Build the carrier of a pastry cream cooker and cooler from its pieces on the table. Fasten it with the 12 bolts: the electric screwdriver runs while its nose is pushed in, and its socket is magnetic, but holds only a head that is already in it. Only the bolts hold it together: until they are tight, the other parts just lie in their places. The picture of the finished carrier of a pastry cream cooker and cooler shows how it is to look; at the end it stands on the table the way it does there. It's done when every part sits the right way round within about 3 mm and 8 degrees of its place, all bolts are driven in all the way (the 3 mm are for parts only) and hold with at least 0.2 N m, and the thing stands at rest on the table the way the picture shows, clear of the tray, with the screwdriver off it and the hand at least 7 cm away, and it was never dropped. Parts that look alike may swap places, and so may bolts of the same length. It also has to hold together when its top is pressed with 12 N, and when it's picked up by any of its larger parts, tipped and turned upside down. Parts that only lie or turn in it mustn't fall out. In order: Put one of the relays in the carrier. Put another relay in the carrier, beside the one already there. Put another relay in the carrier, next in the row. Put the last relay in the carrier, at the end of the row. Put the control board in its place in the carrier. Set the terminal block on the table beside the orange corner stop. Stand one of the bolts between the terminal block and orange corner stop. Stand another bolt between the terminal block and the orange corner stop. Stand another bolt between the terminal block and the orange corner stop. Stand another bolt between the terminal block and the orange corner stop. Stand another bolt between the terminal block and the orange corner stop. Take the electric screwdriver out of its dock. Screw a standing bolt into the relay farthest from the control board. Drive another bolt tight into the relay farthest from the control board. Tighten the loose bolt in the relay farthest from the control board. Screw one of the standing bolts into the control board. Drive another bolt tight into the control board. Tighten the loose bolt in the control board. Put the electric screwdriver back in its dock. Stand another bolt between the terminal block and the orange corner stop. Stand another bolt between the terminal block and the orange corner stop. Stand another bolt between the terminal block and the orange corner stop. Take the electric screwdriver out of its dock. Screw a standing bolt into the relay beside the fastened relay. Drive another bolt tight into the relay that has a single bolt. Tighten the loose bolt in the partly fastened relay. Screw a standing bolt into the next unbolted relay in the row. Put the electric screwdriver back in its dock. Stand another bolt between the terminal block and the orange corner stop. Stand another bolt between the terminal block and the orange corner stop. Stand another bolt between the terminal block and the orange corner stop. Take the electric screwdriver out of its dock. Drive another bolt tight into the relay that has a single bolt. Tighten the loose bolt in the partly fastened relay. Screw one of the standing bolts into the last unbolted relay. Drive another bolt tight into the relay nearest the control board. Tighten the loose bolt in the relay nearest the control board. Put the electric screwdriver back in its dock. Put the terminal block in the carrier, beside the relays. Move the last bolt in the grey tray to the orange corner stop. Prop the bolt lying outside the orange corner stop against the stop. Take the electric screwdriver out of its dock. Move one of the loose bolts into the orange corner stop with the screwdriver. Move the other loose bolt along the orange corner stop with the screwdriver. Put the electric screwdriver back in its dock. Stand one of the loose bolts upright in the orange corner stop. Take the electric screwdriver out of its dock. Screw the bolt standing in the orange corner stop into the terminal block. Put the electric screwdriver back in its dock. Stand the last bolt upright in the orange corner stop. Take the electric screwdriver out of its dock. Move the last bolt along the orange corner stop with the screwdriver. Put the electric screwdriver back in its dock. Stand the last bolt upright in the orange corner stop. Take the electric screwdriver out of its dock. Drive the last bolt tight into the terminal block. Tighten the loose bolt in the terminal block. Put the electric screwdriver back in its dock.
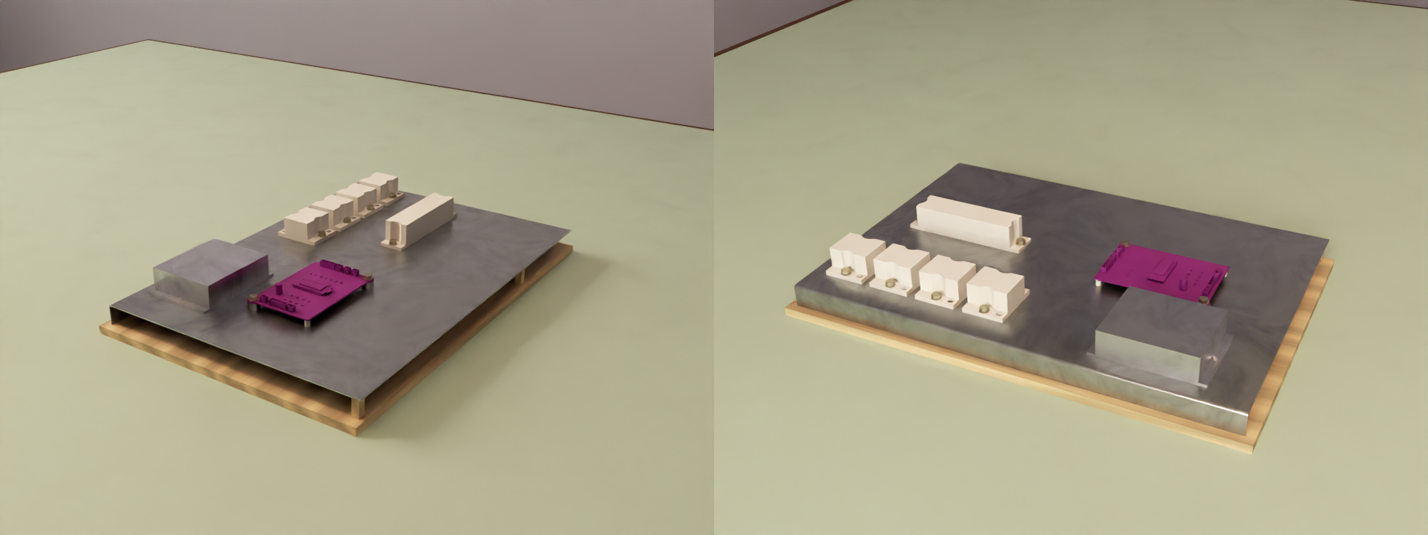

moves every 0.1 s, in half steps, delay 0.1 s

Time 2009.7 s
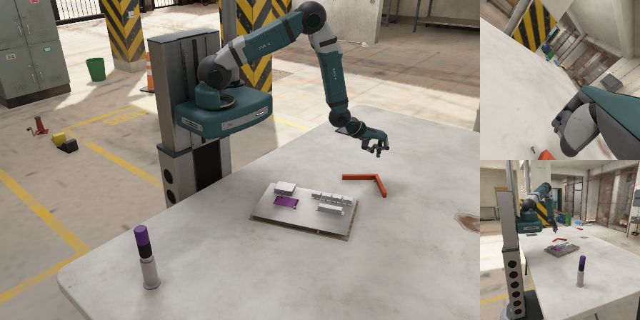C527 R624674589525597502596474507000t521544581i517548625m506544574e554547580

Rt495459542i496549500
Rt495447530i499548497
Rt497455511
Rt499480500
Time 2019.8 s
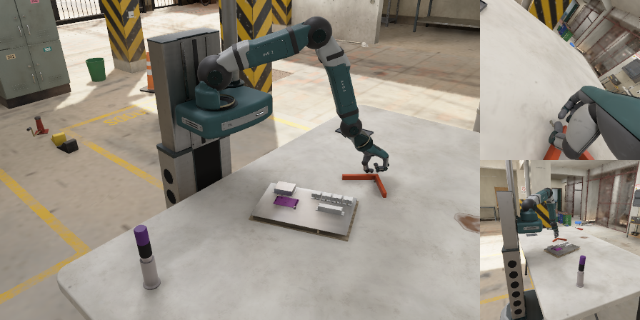C527 R622693585500600497600500509001t518535606i518559608m506543574e559560578

R500518500
R500512500
R500504500
R500500500501502502500
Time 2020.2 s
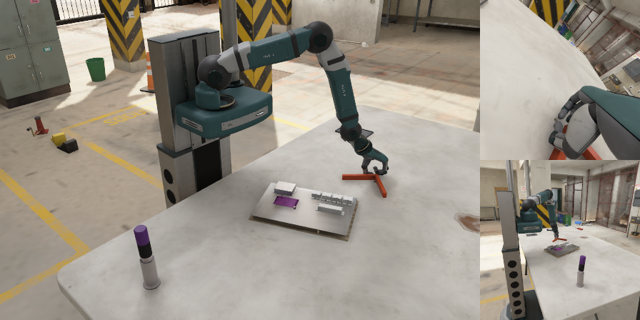C527 R622696585500600497600500509001t518535606i518559608m506543574e560562578

hold
R500500500500500500500
hold
Rm500500501
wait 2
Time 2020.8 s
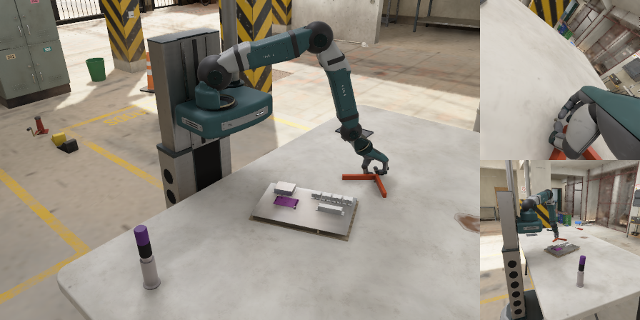C527 R622696585500600498600500509001t518535606i518559608m506543574e560562578

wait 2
Rt500504500i501495500
hold
R498502501i501495500
Ri501495500
Rt500501501i500496500
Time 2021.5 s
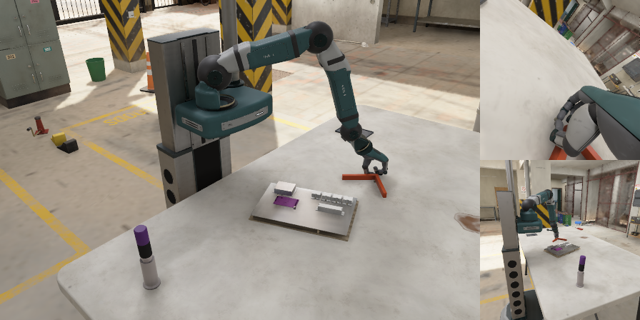C527 R622696585500600498600500509000t518539606i519554608m506543574e560562578

Rt500503500
Rt500499500i500499499
R500502503t500501498i500498498m500500499
Rm500500497
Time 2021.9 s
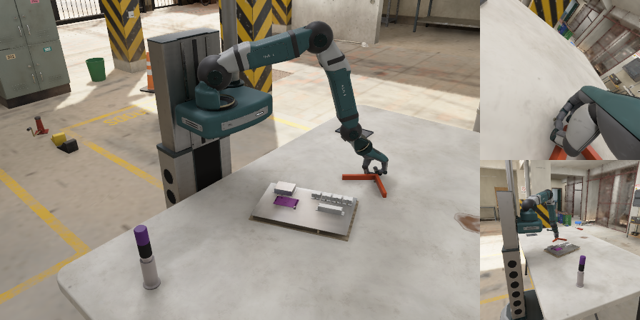C527 R622696585500600498600500509000t518538607i519552608m506543574e560562578

R500500506t500502499i500497499
R501500510502500499500t500503499m500500497
R501500510503502500500m500500497
R499500511503502500500
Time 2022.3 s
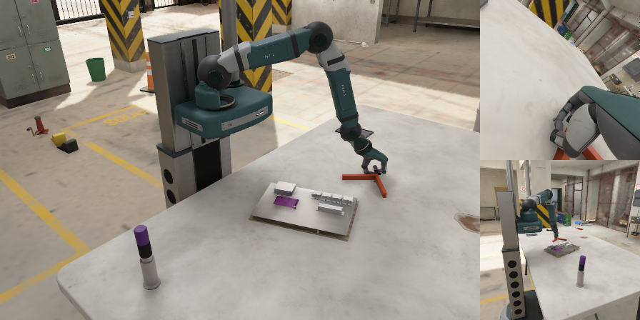C527 R622696587500600499600500508000t518538606i519551608m506544570e560562579

R499500511506506500500m500500498
R499500511511512501500
R499500511516518500500
R498500510520524499500
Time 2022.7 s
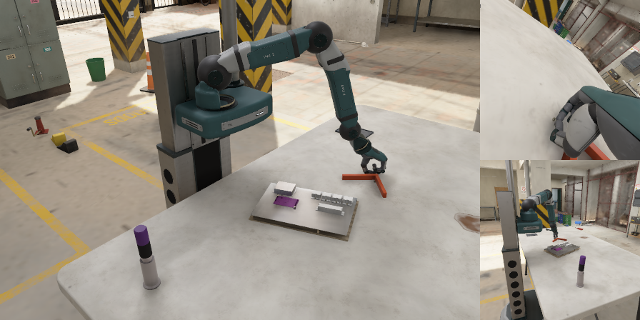C527 R622696590500600506600500499000t518538606i519551608m506544569e560562580

R498500510523528499500
R498500510524530498500
R496500508525528495500
R495500507522524495500
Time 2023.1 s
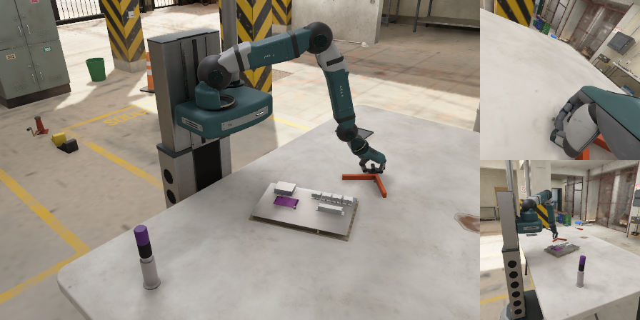C527 R621696592505597523597500478000t518538606i519551608m506544569e560563581

R498500504513514497500
R500500503t500502499i500498499
R500500503t500501500i500499500
R500500500500500500500t500499500i500501500
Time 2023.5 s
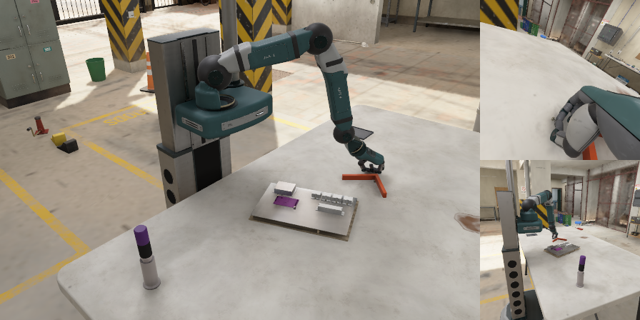C527 R621696594508596528596500472000t517538606i519551608m506544568e560564581

Rt500497500i500503500
R500500500t500494502i499508500m500500501
Rt500496500m500500502
Rt500497500m500499503
